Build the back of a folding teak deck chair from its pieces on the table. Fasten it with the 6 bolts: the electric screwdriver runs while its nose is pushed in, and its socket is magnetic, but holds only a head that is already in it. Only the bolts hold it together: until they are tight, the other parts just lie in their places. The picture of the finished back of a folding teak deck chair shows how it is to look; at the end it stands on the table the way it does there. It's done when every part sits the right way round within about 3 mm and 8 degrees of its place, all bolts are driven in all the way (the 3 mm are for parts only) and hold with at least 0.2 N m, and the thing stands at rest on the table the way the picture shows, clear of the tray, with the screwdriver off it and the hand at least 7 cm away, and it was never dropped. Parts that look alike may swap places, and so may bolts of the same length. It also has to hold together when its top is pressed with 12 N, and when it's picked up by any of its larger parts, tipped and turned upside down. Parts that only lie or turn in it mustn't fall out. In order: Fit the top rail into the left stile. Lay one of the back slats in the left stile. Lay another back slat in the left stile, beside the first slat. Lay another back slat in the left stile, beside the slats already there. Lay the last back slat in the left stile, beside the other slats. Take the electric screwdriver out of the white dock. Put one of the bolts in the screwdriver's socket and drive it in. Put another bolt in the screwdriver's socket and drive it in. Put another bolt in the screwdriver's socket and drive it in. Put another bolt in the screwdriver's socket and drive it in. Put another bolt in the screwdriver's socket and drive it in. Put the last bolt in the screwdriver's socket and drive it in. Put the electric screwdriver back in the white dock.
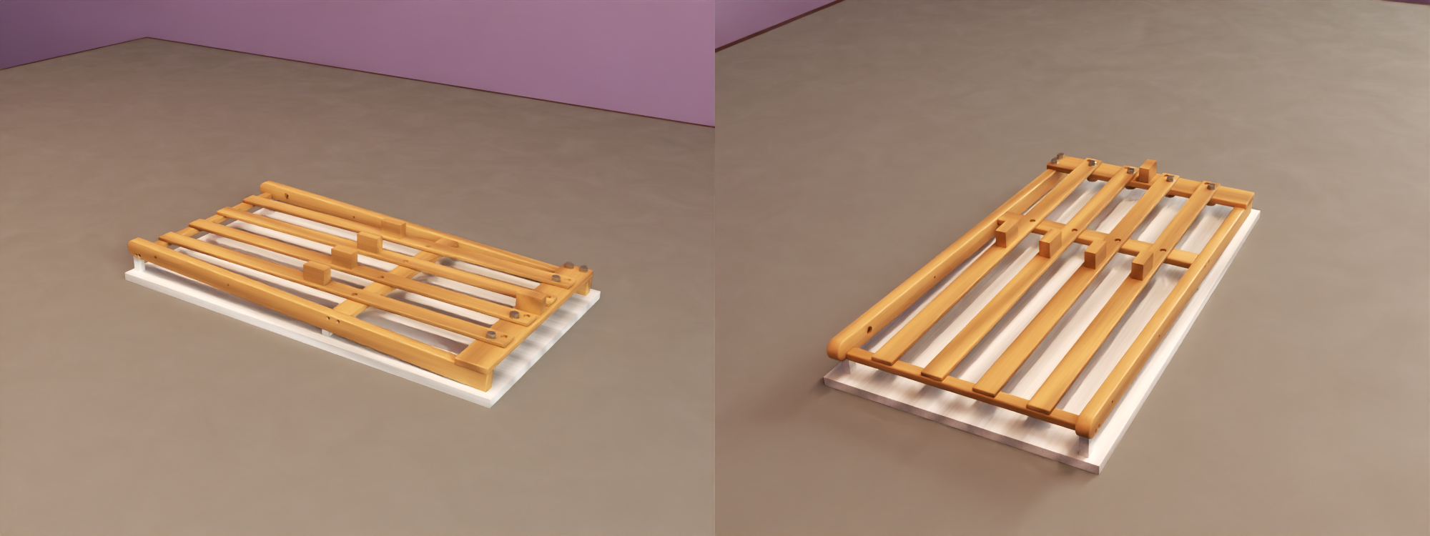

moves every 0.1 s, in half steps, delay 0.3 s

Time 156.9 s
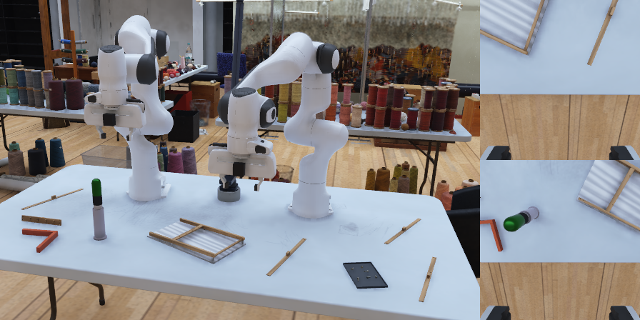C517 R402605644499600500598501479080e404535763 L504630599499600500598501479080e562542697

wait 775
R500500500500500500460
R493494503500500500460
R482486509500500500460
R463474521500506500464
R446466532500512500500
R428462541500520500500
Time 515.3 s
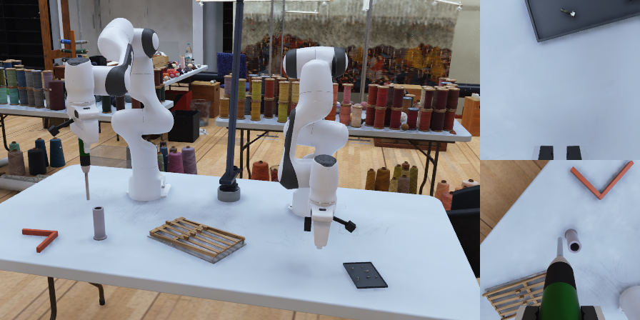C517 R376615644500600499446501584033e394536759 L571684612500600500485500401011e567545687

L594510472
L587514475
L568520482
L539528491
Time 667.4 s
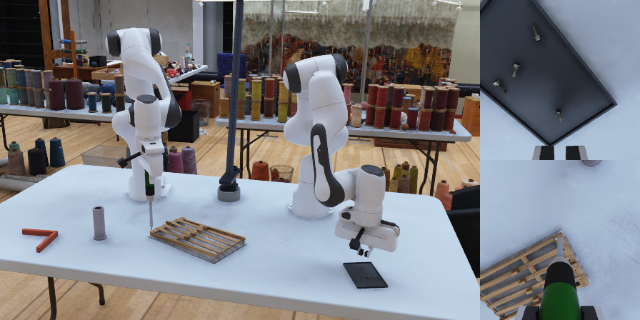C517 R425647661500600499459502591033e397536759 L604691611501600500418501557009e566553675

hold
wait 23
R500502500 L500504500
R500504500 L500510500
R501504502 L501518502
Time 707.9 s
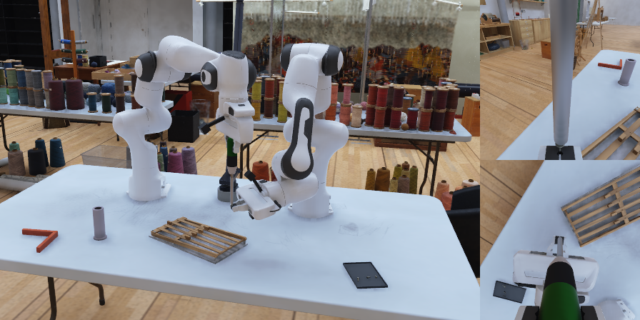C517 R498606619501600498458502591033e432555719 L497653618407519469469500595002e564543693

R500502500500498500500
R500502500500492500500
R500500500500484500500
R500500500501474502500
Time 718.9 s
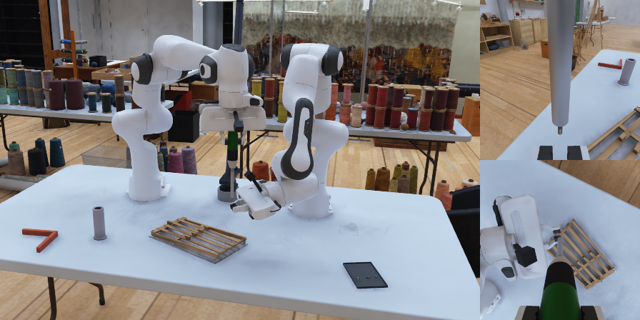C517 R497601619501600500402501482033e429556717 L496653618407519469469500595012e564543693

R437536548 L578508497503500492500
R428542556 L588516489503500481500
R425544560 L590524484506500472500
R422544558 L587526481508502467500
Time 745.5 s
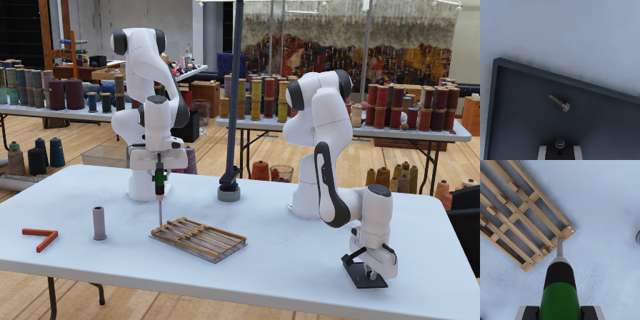C517 R432648667501600499402501482033e401535763 L606700594501600499462501593002e568565662

R500506500 L441454514497500510500
R500506500 L419454517495500519500
R498510501 L409458520492502529500
R498512501 L407462519490502534500
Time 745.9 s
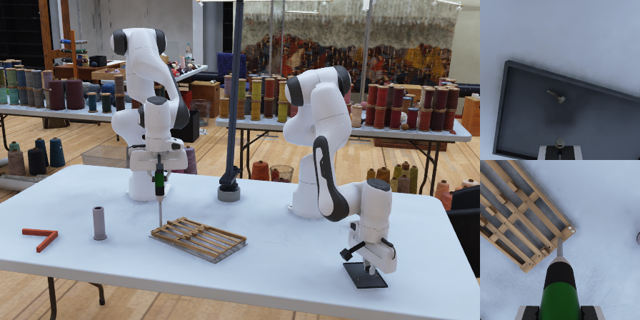C517 R432649667501600499402501482033e401535762 L604695595500600499462501593002e567561666

L407464519489502537500
R500508500 L404466518487502539500
R500508500 L405466520487504539500
L405468520487504539500
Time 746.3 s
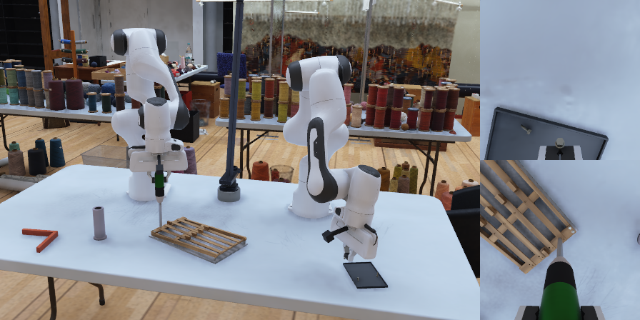C517 R432650667501600500402501482033e401535761 L586686598483598493463500593002e569552676

R501508502 L407468519487502539500
L405468522489502539500
L405466522487502539500
R499508503 L406464524487502539500
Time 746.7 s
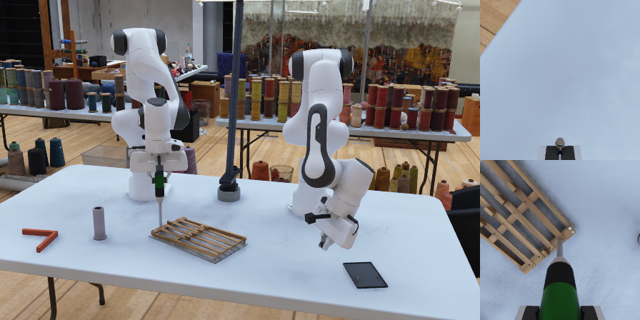C517 R432650667501600500402501482033e401535761 L566679603457589484465500594002e572546684

L408462523487502539500
L408464523487504539500
R498508501 L411466520487502539500
L411466520487502539500
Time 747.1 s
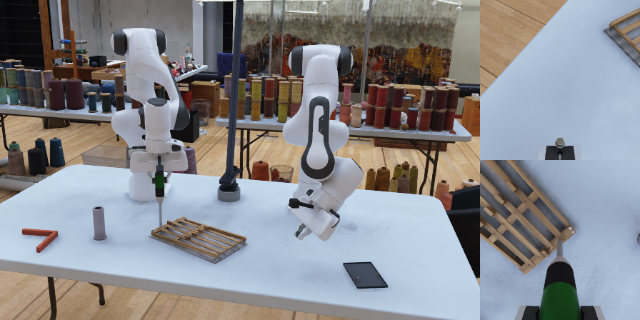C517 R432650667501600500402501482033e401535761 L546672607435573477466499594002e572543690

L408466519485502538500
L406466517485502538500
R501510502 L408466519487502537500
L411468520489500532500
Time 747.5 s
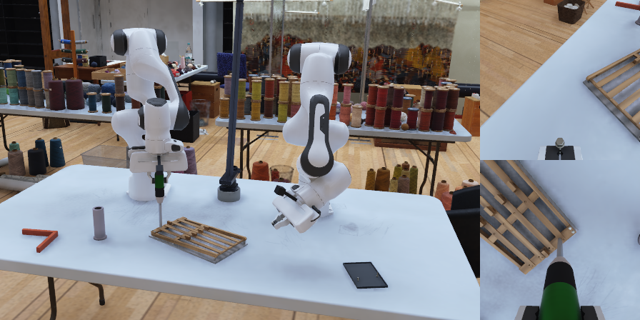C517 R432651667501600500402501482033e401535761 L528664612418551473468499595002e571542693

L416470520491500525500
R498508501 L433476515496500517500
L457484510
L479492506499500503500
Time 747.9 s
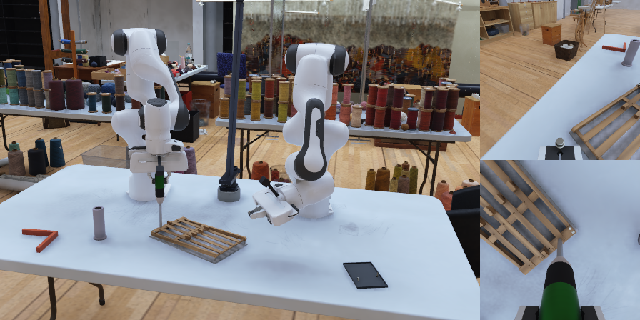C517 R432651667501600500402501482033e402535761 L511658615409529470469500595002e568543692

hold
hold
R500510500
hold
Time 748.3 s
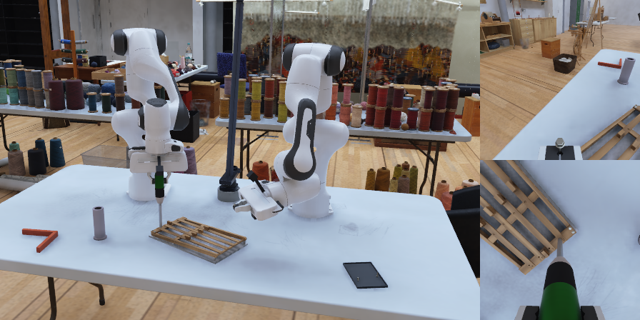C517 R432651667501600500402501482033e402535761 L498654618407519469468500595002e566543693

L499500498
R499508503
L500500500
hold
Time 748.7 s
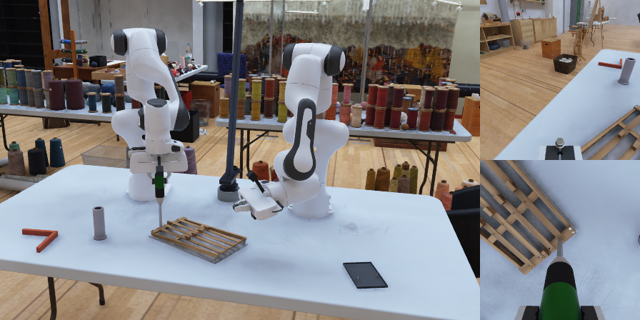C517 R432651667501600500402501482033e402536760 L498654618407519469468500595002e566543693

hold
hold
R500508500
hold
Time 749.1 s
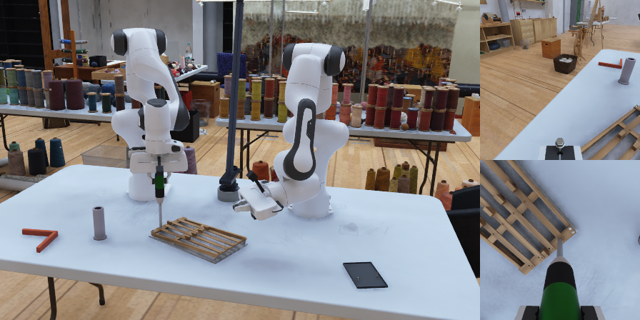C517 R432651667501600500402501482033e402535761 L498654618407519469468500595002e566543693

hold
hold
hold
hold
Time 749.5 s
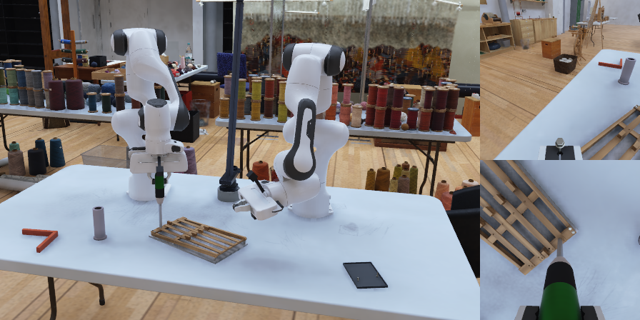C517 R432651667501600500402501482033e402536760 L498654618407519469468500595002e566543693

hold
R500508500
hold
R499508503
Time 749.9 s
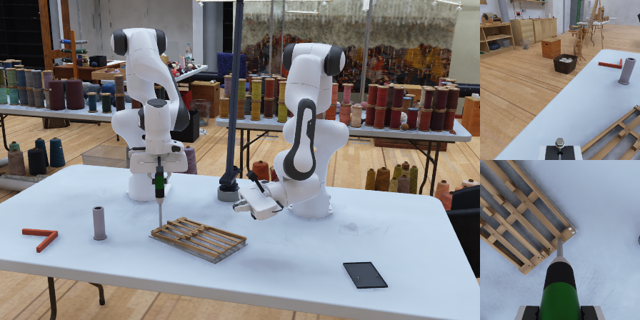C517 R432651667501600500402501482033e402536760 L498654618407519469468500595002e566543693

R499508503
hold
hold
hold
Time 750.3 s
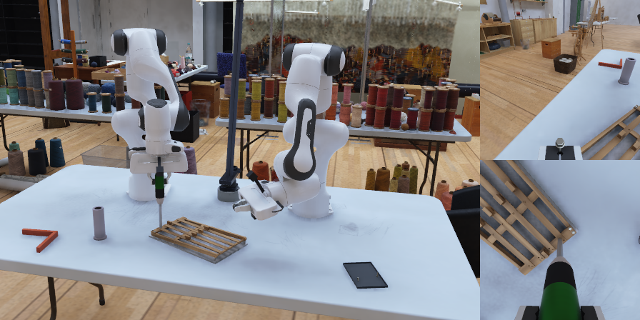C517 R432651667501600500402501482033e402536760 L498654618407519469468500595002e566543693

R498508501
hold
hold
hold
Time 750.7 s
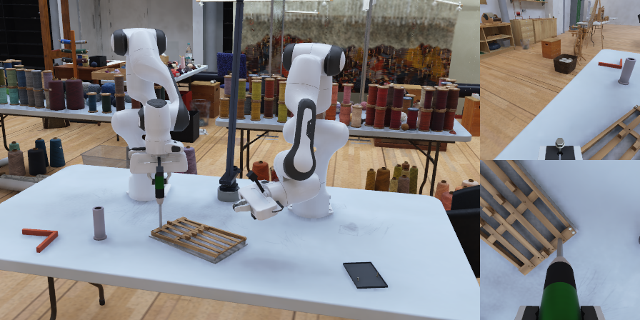C517 R432652667501600500402501481033e402536760 L498654618407519469468500595002e566543693

hold
hold
hold
hold
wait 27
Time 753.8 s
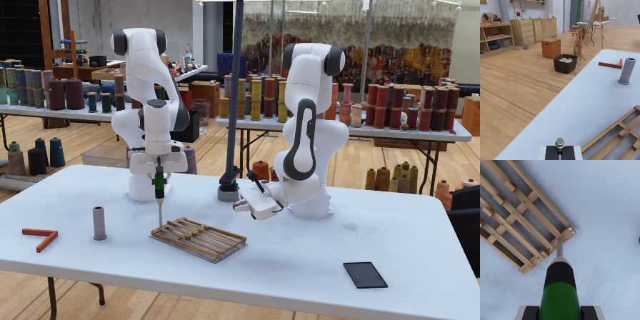C517 R432652667501600500402501482033e402536760 L498654618407519469468500595002e566543693

hold
hold
hold
hold
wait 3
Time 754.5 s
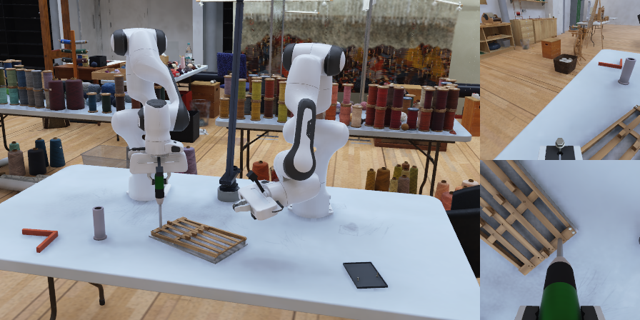C517 R432652667501600500402501482033e402536760 L498654618407519469468500595002e566543693

hold
R498502501
R500498500
R503496501
R512500497502500506500
R523502493504500511500
R534502489507500517500
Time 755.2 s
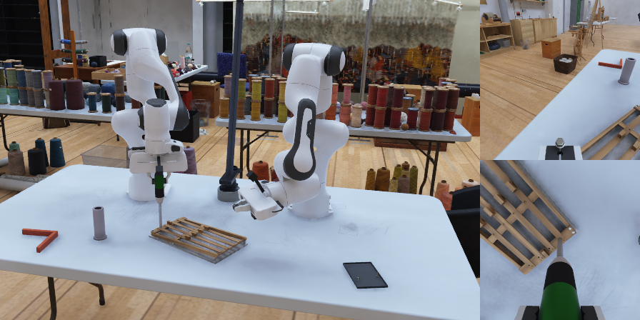C517 R432651667501600500402501482033e401535761 L498654618407519469468500595002e566543693

R541504488506500521500
R546508486509498522500
R547510484509498524500
R547512484509500522500
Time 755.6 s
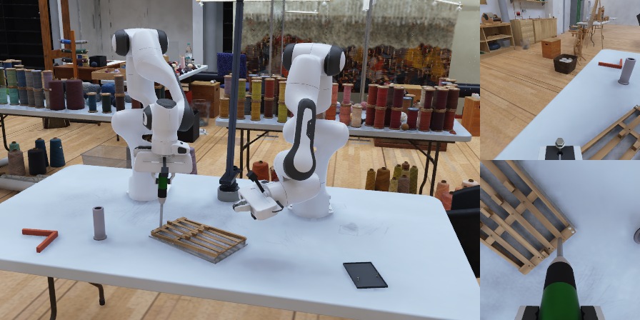C517 R436651665492600503402492482033e404536757 L498654618407519469468500595002e566543693

R545512484506498521500
R538510487505498519500
R528508489505500513500
R517502493504500509500
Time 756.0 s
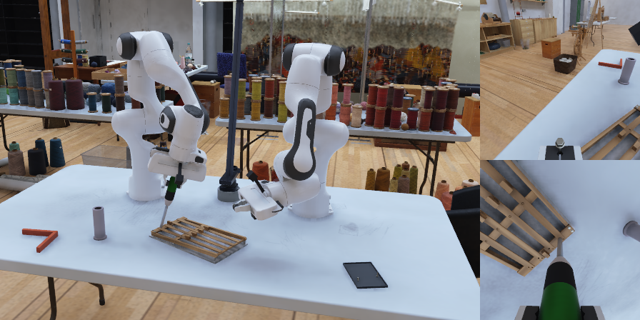C517 R445653662471595510405474481033e411538744 L498654618407519469468500595002e566543693

R507496497
R504484499
R501474497
R513458489499500498500
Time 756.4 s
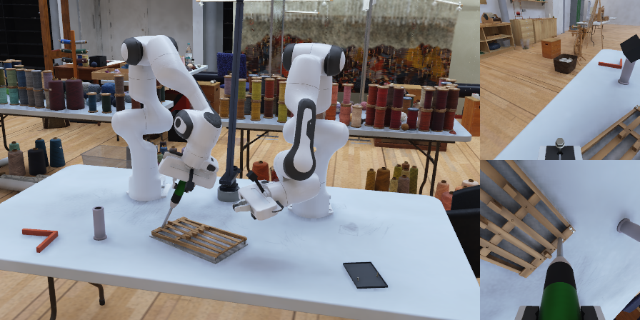C517 R451654661460591514409463479033e417542736 L498654618407519469468500595002e566543693

R527444476498500494500
R546434463494500485500
R555430453493500477500
R559428447492500473500
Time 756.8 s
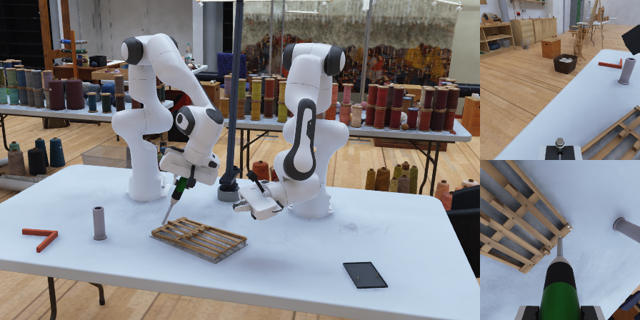C517 R453650660460591514409464479033e416541738 L498654618407519469468500595002e566543693

R559428447492500473500
R561430446489500472500
R562432446489500472500
R563432447490500474500
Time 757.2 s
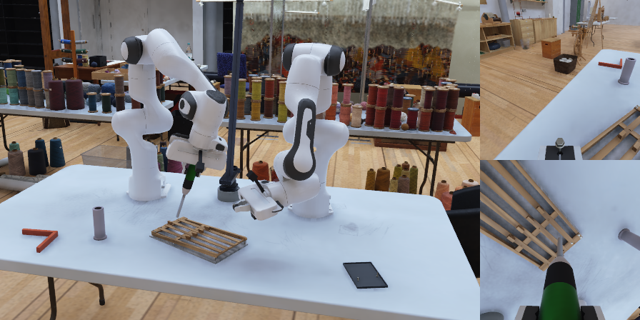C517 R463635651474596509405476480033e416541738 L498654618407519469468500595002e566543693

R560432451492500475500
R556430450493500481500
R552430447
R554432447
